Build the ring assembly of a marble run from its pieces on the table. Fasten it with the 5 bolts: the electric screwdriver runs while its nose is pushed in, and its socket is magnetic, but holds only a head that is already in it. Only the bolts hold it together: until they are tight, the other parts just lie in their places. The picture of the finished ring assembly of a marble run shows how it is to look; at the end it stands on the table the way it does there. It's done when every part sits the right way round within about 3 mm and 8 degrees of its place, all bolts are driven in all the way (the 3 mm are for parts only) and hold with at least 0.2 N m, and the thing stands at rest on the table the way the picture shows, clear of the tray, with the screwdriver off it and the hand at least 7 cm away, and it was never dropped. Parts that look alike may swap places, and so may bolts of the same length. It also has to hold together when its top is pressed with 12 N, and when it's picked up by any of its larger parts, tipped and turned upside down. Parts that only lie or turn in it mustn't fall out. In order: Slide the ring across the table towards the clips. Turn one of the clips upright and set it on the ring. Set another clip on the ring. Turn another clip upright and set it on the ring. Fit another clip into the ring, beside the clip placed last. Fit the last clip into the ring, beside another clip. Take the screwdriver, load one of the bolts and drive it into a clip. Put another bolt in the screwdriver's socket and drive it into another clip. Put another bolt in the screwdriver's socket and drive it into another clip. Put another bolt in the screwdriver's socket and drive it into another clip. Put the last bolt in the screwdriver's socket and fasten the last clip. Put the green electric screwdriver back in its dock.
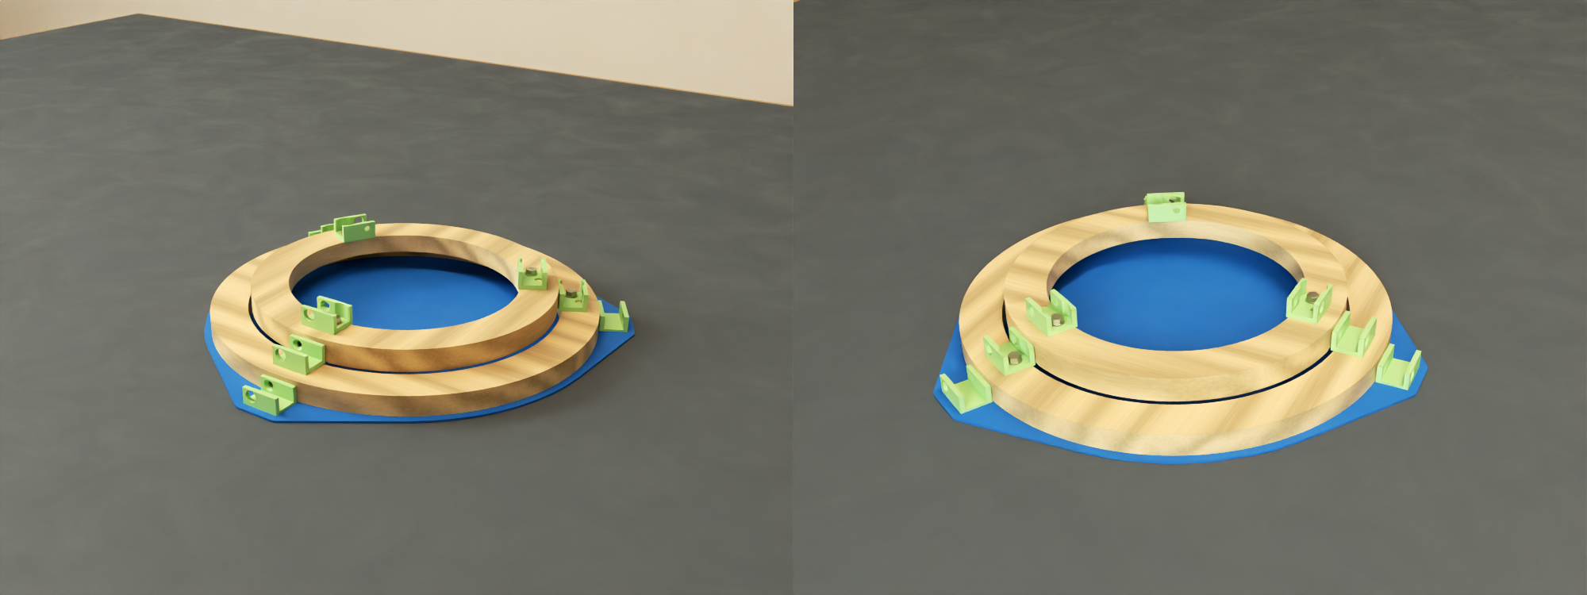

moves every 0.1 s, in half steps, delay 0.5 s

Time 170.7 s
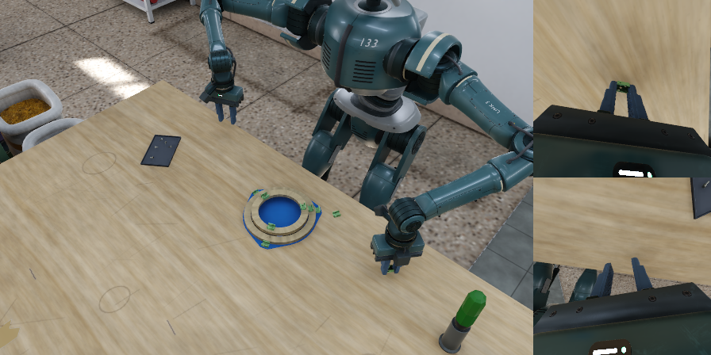C546 R458727537500600499408500538033e449656610 L562742404500600499600500510019e630667426

L398500539500520500500
L395502542500520500500
L395502542501520501500
L397500541500518503500
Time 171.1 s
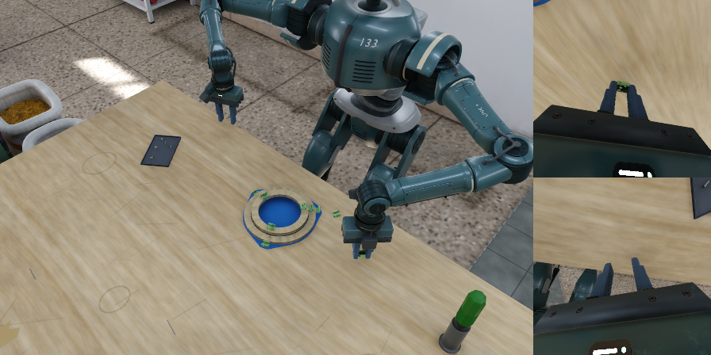C546 R458727537500600499408500538033e449656610 L542737413500600499600500497019e613668421

L397500541499518501500
L397498541499520501500
L406500538500518500500
L419504532500516500500
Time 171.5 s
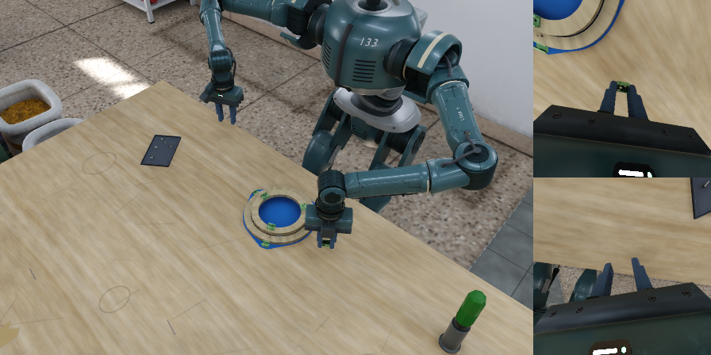C546 R458727537500600499408500538033e449656610 L521738421500600500598500482019e592670421

L441510523499512501500
L465516515
L487518506
L496516501
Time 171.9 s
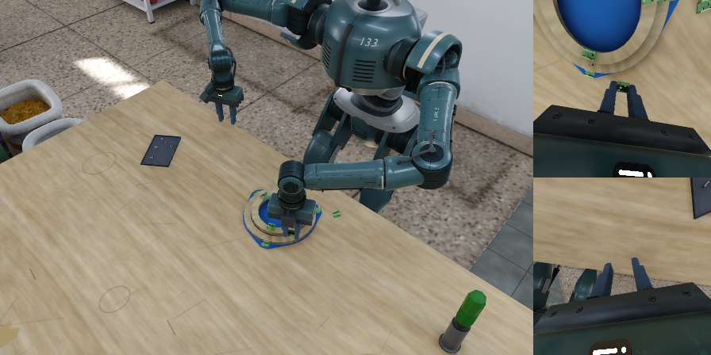C546 R458727537500600499408500538033e449656610 L499737430500600500595500469019e571672426

hold
hold
L500500500
hold
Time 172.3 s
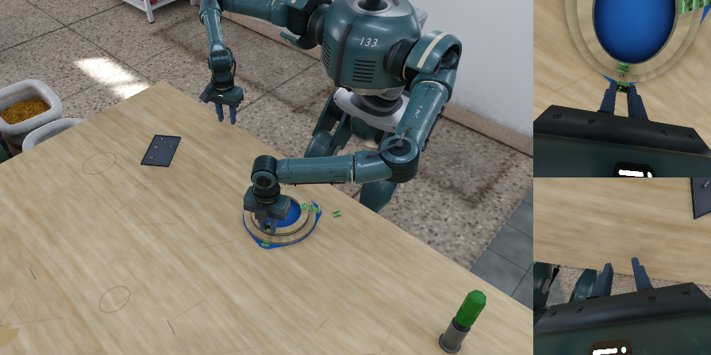C546 R458727537500600499408500538033e449656610 L488740434500600499593500462019e563674431

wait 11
L500502500
L500506500
L503510500500502500500
L503512500
L500512500
L500512500
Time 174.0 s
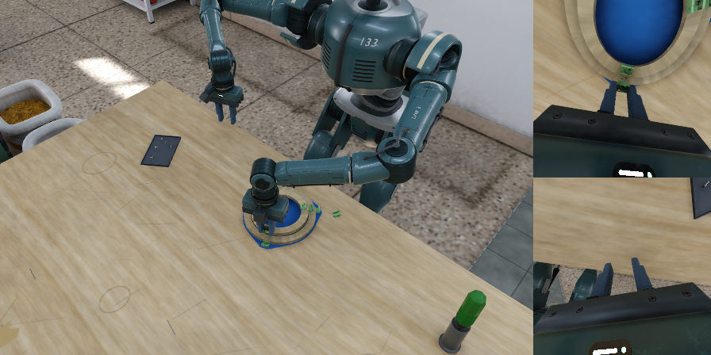C546 R458727537500600499408500538033e449656610 L488742434500600499593500463019e562674431

L500512500501500499500
L501510501
L500510503
L500510500
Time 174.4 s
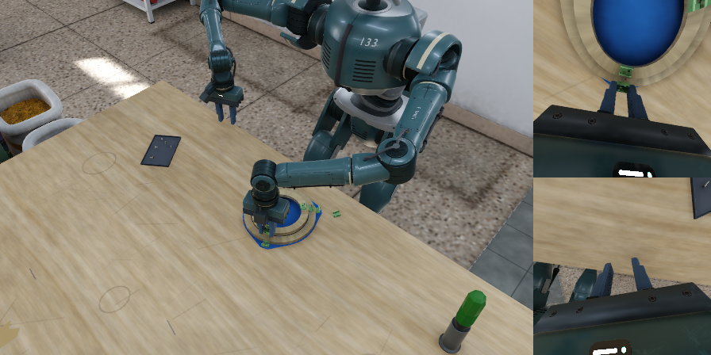C546 R458727537500600499408500538033e449656610 L488744434500600499592500462019e563675431

L500508500
L501506501
L501504501
L501506501
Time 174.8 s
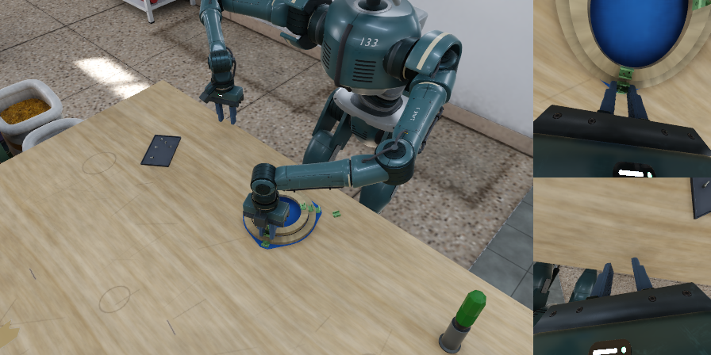C546 R458727537500600499408500538033e449656610 L488746434500600500592500462019e562676432

L500506500
L500506500
L500504500
L500506500
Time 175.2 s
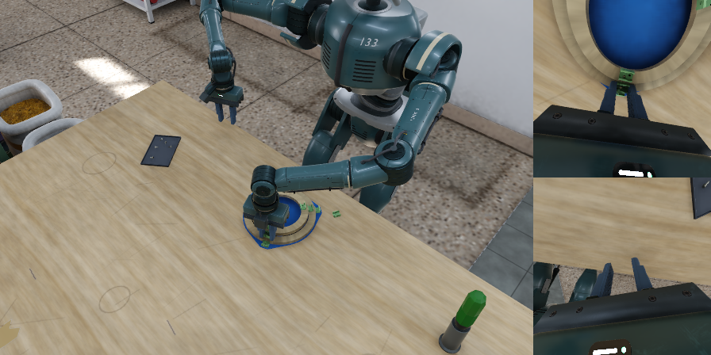C546 R458727537500600499408500538033e449656610 L488747435500600500592500462019e562677432

L500508500
L500508500
L500510500
L500512500
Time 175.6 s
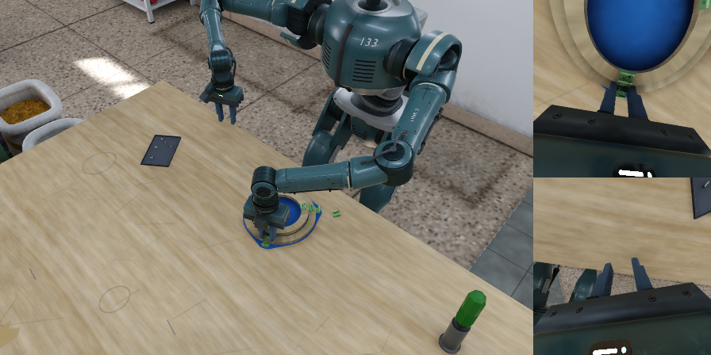C546 R458727537500600499408500538033e449656610 L488748435500600500592500462019e562678432

L500502500
hold
hold
hold
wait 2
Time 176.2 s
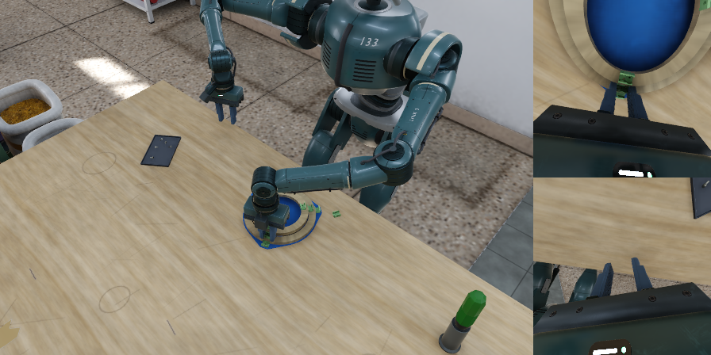C546 R458727537500600499408500538033e449656610 L488749435500600500592500462019e562678432

hold
hold
L500502500500500500515
L500502500500500500511
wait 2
L500500500
